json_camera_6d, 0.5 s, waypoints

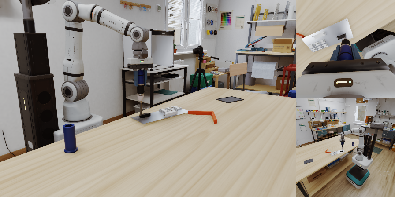R -36 -72 1088, 0 97 25, -94 9 -34, 33. Base. Camera 1147, 0 -97 -25
{"arm": {"position": [-0.036, -0.072, 1.088], "rotation": [0.349, 0.235, -0.907, -0.937, 0.090, -0.337], "gripper": 0.033}, "base": [0.000, 0.000, 0.000]}

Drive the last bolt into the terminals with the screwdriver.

{"arm": {"position": [-0.036, -0.071, 1.090], "rotation": [0.357, 0.234, -0.904, -0.934, 0.089, -0.346], "gripper": 0.000}, "base": [0.000, 0.000, 0.000]}
